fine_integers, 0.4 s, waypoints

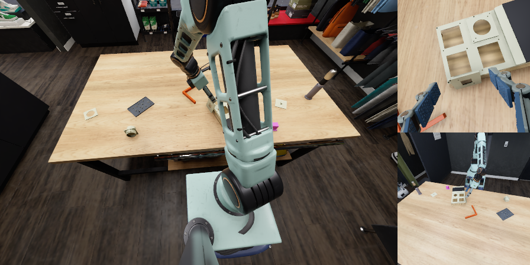R 535 18 894, 16 -46 -87, -94 -33 1, 91. Base. Camera -14 129 1427, 50 -5 -87, -9 -100 0
53480,1797,89420,22746,-16095,5822,9050,0,0,0

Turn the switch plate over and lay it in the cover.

52977,3454,86820,19346,-13606,10360,8644,0,-3,0
